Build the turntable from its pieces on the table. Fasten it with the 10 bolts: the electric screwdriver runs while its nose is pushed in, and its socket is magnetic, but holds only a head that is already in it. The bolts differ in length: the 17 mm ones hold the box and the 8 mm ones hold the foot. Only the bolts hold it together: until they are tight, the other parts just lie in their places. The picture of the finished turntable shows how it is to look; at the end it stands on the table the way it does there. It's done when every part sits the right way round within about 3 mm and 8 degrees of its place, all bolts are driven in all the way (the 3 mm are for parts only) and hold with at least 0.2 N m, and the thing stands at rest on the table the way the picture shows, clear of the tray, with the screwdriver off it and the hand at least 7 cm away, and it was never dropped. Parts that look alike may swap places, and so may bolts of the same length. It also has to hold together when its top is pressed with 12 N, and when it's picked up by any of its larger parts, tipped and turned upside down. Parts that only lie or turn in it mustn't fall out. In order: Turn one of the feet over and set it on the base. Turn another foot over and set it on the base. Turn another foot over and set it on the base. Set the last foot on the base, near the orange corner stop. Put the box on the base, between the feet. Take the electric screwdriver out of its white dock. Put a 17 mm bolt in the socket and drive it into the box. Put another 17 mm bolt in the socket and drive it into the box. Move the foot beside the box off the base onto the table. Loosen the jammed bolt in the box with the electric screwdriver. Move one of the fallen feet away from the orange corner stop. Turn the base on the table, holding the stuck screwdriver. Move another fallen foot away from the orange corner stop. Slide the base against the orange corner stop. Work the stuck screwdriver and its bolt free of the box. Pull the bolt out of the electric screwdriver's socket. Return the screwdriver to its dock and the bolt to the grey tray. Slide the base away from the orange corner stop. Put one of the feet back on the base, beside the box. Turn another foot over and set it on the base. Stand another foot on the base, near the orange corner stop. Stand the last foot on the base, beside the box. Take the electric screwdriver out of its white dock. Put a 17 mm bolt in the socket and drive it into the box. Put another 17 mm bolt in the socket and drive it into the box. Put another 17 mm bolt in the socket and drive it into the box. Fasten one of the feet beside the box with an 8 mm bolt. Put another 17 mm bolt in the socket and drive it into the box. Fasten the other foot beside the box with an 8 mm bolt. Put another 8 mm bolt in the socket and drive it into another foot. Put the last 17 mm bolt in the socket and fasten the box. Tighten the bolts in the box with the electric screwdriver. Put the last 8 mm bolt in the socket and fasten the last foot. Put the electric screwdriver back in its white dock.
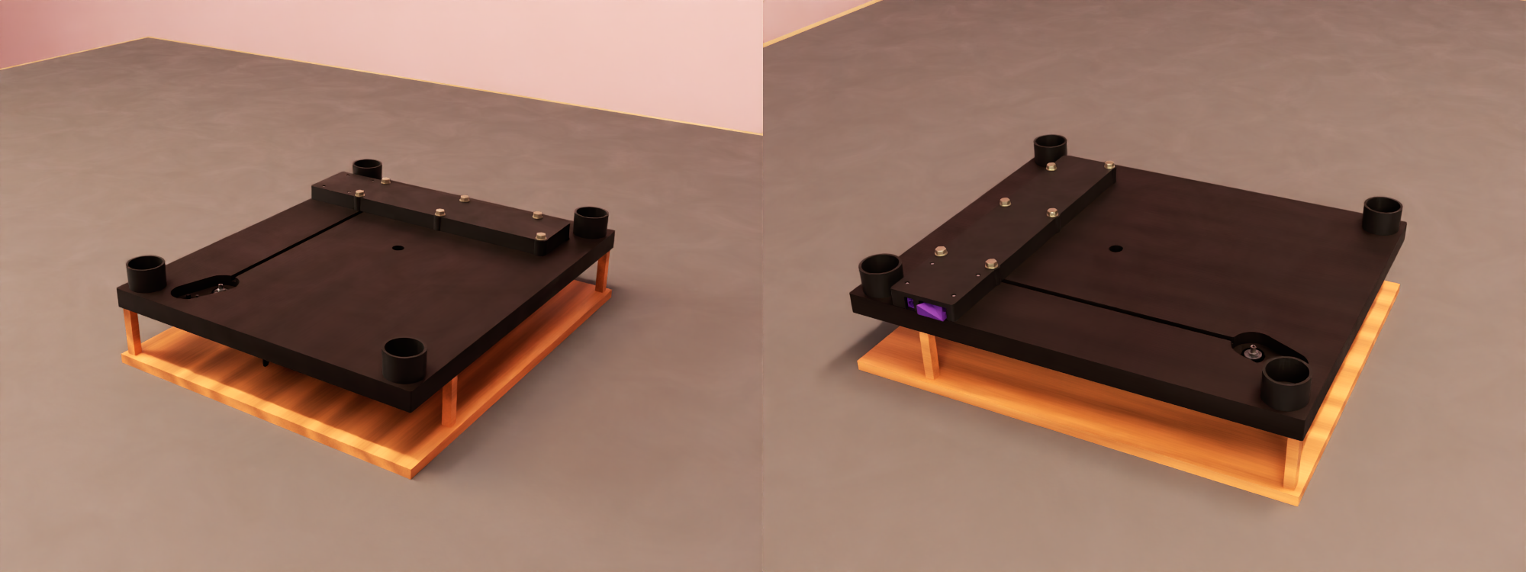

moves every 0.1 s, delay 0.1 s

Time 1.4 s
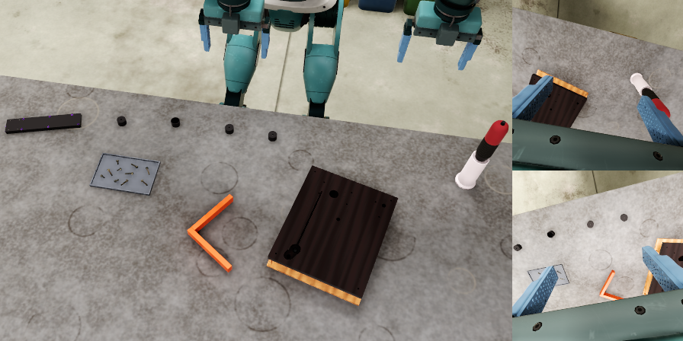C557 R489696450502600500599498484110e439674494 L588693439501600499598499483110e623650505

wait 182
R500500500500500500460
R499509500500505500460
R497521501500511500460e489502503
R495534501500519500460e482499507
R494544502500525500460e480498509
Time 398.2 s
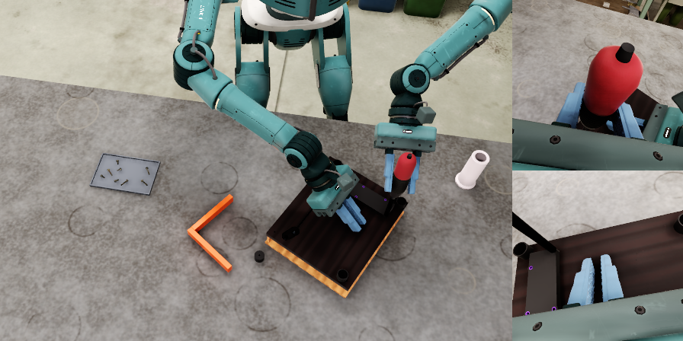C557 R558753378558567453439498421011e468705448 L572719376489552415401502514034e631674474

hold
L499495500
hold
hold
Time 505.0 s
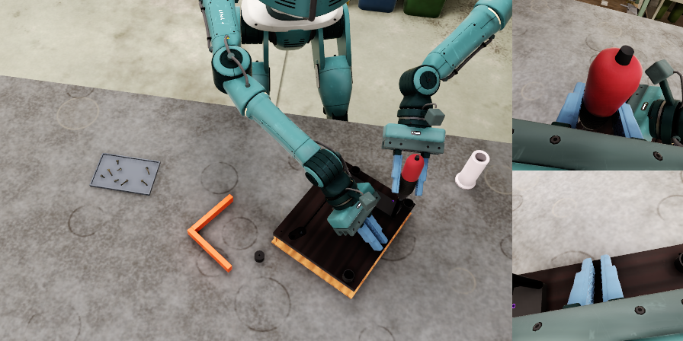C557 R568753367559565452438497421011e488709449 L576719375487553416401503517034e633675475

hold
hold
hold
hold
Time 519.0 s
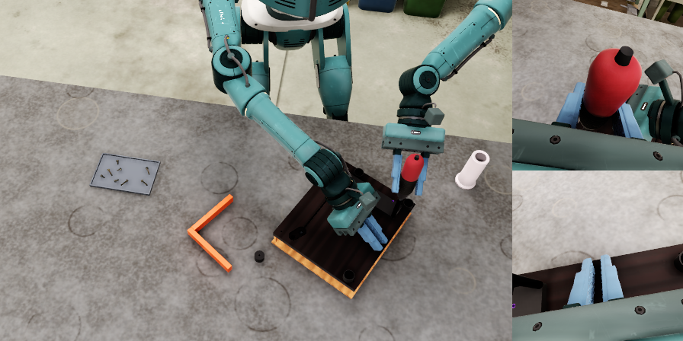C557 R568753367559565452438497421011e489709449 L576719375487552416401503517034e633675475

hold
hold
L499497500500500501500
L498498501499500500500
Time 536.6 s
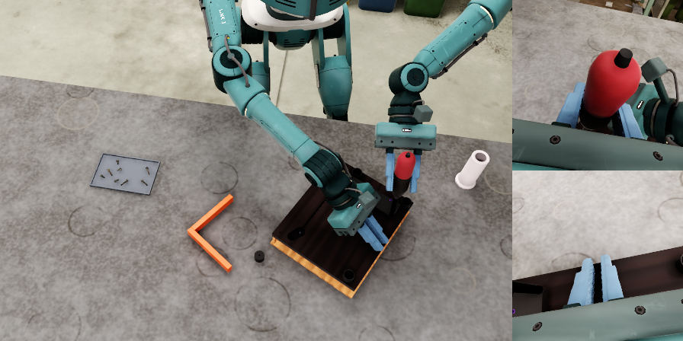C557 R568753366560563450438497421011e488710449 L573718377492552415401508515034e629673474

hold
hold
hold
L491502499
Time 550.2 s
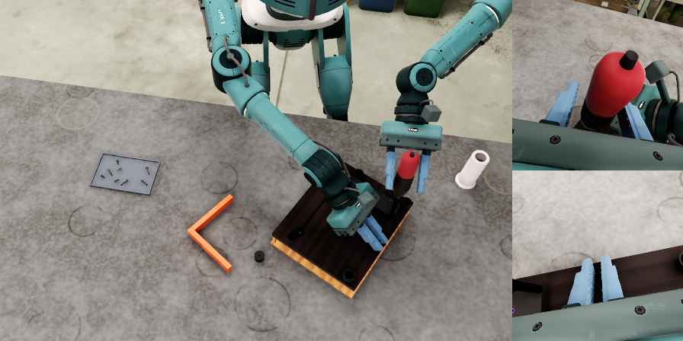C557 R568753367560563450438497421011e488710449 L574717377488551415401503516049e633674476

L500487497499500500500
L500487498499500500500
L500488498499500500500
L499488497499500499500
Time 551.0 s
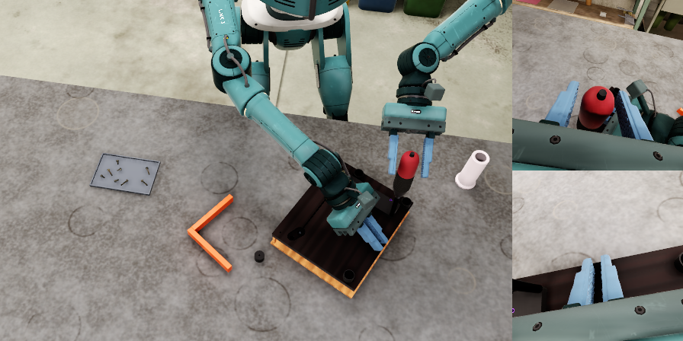C557 R568753367560563450438497421011e488710449 L573705378488548413401505516049e632669477

L500503497500500500461
hold
hold
L501504497
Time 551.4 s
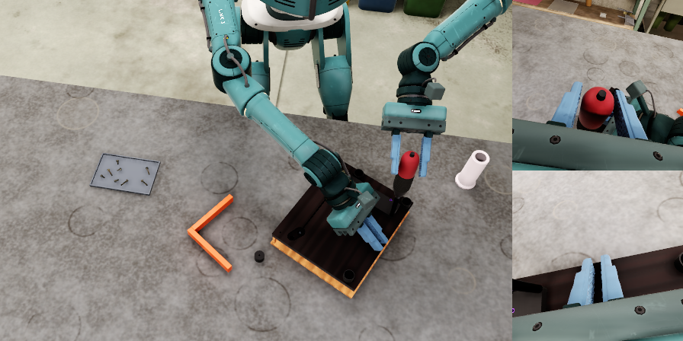C557 R568753367560563450438497421011e488710449 L573705378488548413401505516036e632669477

hold
hold
hold
hold
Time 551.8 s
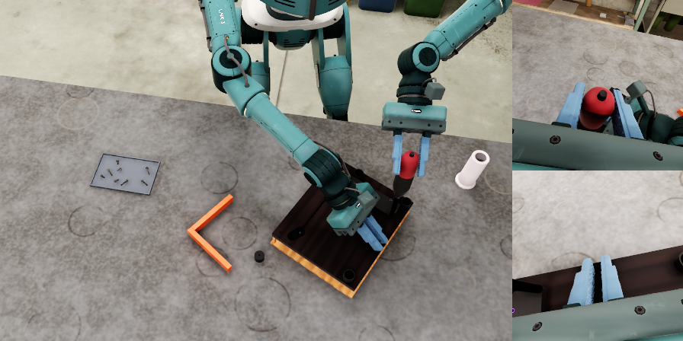C557 R568753367560563450438497421011e488710449 L573705378488548413401505516034e632669477

hold
hold
hold
hold
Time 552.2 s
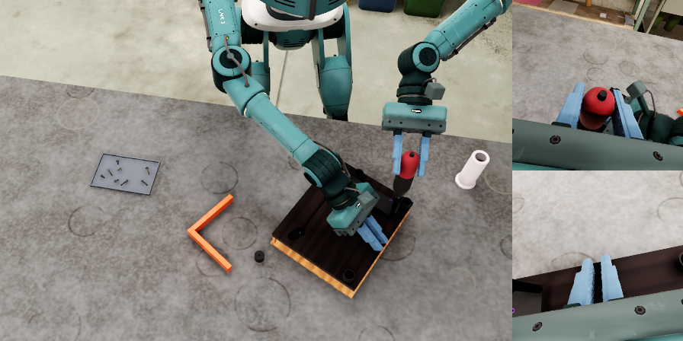C557 R568753367560563450438497421011e488710449 L574705378488548413401505516034e632669477

hold
hold
hold
hold
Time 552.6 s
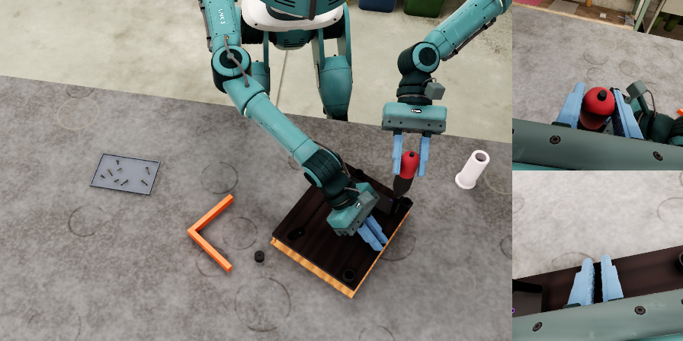C557 R568753367560563450438497421011e488710449 L574705378488548413401505516034e632669477

hold
hold
hold
hold
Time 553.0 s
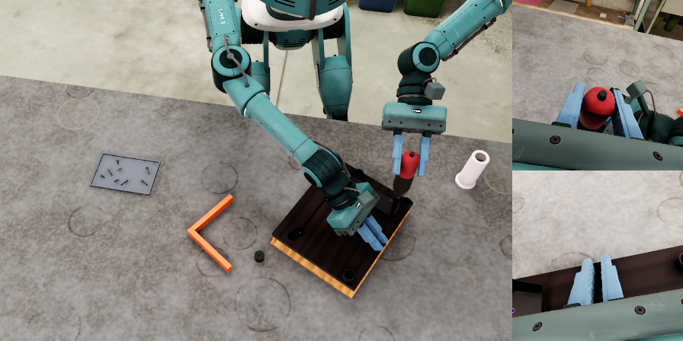C557 R568753367560563450438497421011e488710449 L574705378488548413401505516034e632669477

hold
hold
hold
hold
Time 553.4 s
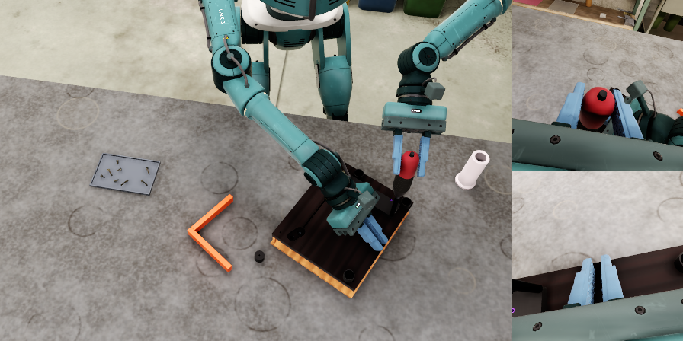C557 R568753367560563450438497421011e488710449 L574705378488548413401505516034e632669477

hold
hold
hold
hold
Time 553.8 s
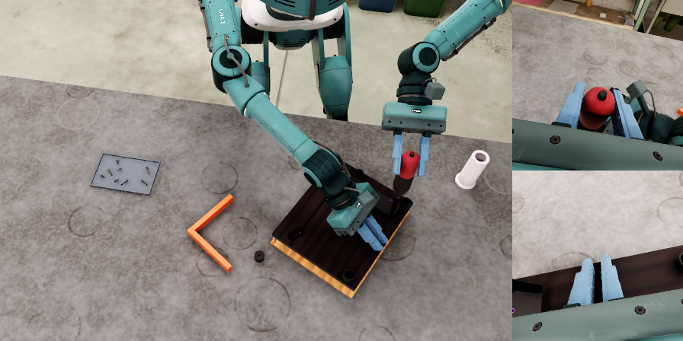C557 R568753367560563450438497421011e488710449 L574705378488548413401505516034e632669477

hold
hold
hold
hold
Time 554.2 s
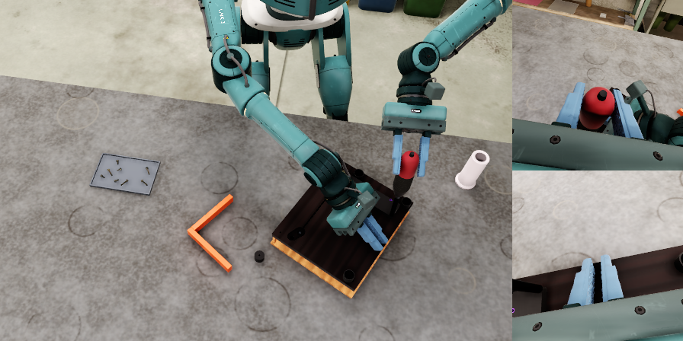C557 R568753367560563450438497421011e488710449 L574705378488548413401505516034e632669477

hold
hold
hold
hold
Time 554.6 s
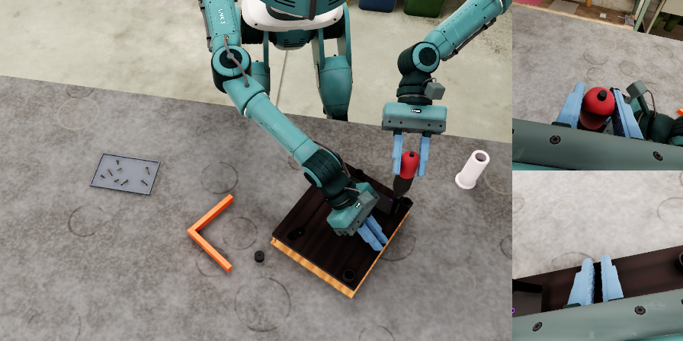C557 R568753367560563450438497421011e488710449 L574705378488548413401505516034e632669477

hold
hold
hold
hold
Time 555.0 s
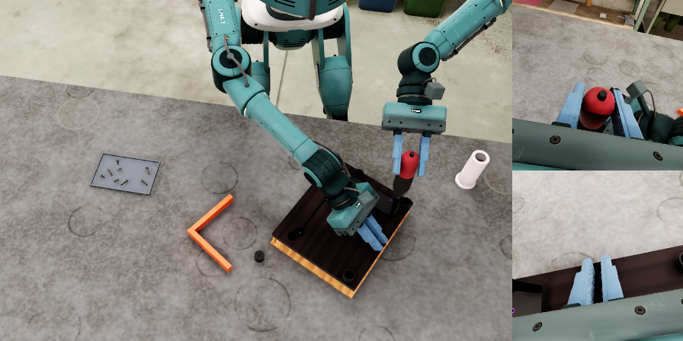C557 R568753367560563450438497421011e488710449 L574705378488548413401505516034e632669477

hold
hold
hold
hold
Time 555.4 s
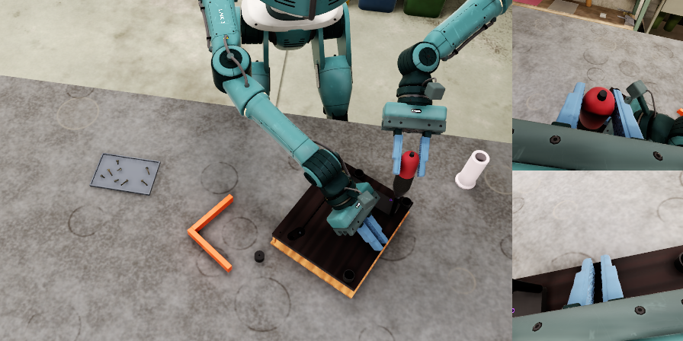C557 R568753367560563450438497421011e488710449 L574705378488548413401505516034e632669477

hold
hold
hold
hold
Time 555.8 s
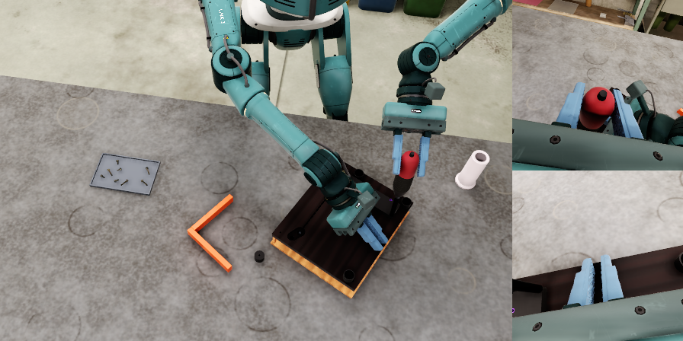C557 R568753367560563450438497421011e488710449 L574705378488548413401505516034e632669477

hold
hold
hold
hold
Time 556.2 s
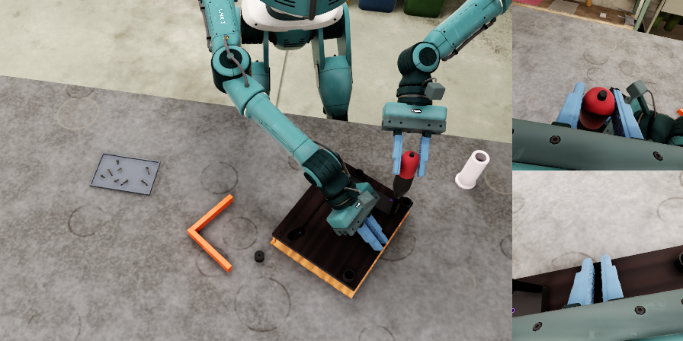C557 R568753367560563450438497421011e488710449 L574705378488548413401505516034e632669477

hold
hold
hold
hold
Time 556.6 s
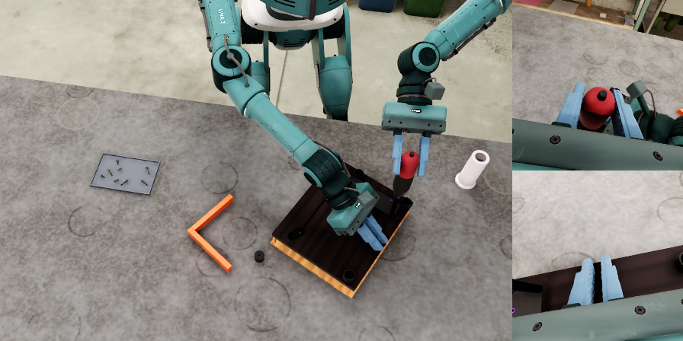C557 R568753367560563450438497421011e488710449 L574705378488548413401505516034e632669477

hold
hold
R497528503 L500503497
R497526503 L499503497
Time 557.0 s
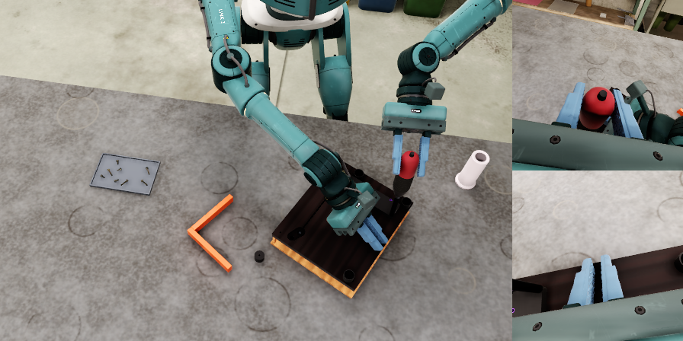C557 R568753367560563450438497421011e488710449 L573705378488548413401505516034e632669477

L498503497500500500500
L497503497
L497503497500500500500
hold
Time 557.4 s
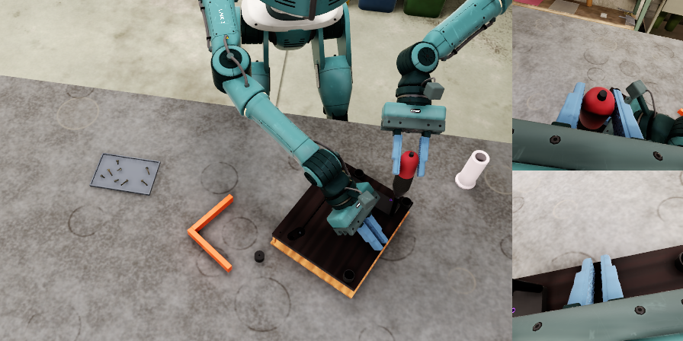C557 R568753367560563451438497421011e488710449 L573705378489548413401506516034e632669477

hold
hold
hold
hold
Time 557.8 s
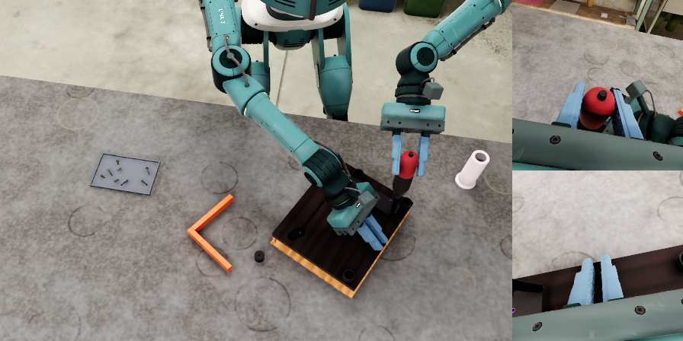C557 R568753367559563451438497421011e488710449 L573705378489548413401506516034e632669477

R497525502
hold
hold
hold
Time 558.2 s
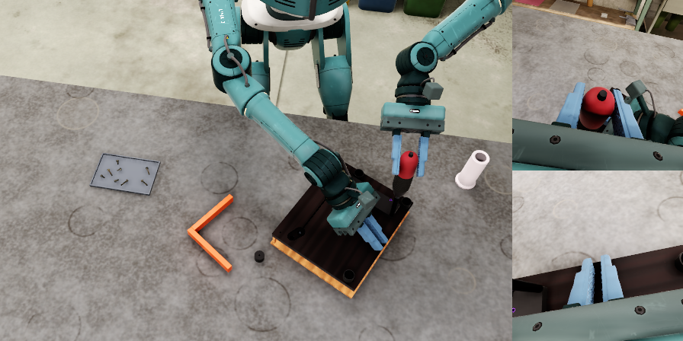C557 R568753367559564451438497421011e488710449 L573705378489548413401506516034e632669477

hold
hold
hold
L498502498500501500500
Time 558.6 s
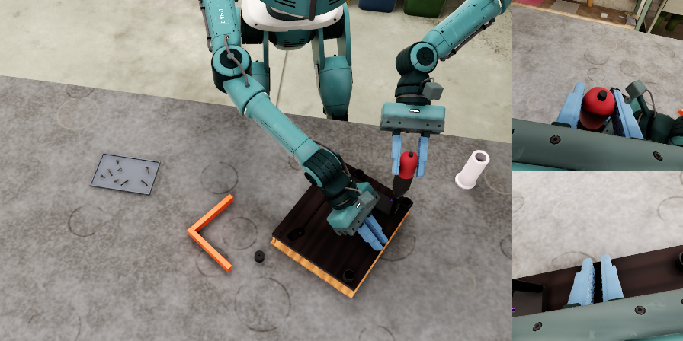C557 R568753367559564451438497421011e488710449 L573705378489548413401506516034e632669477

R497524502 L497502498
L496502498501500499500
L496501498501500498500
L496501498
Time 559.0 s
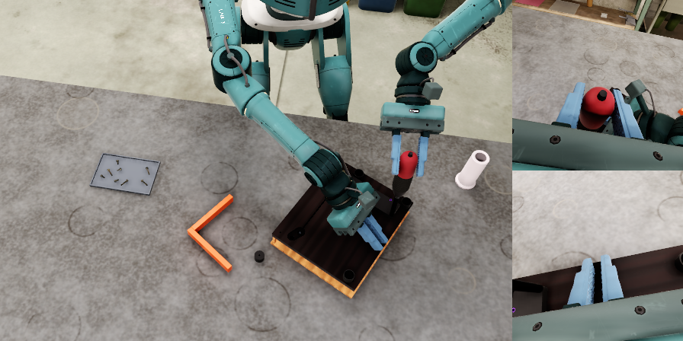C557 R568753367559564451438497421011e488710449 L573705378489548413401507516034e631669477

hold
hold
hold
hold
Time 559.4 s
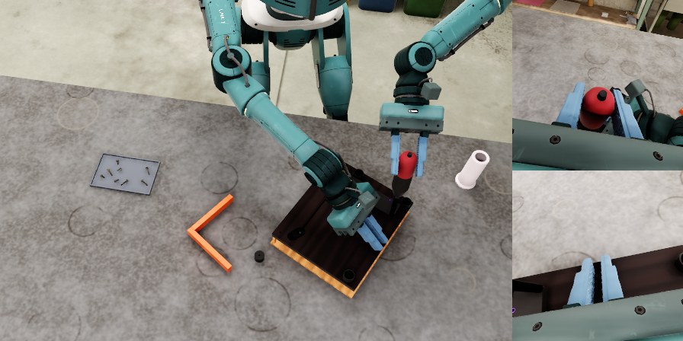C557 R568753367559564451438497421011e488710449 L573705378490548413401507515034e631669477

hold
hold
hold
hold
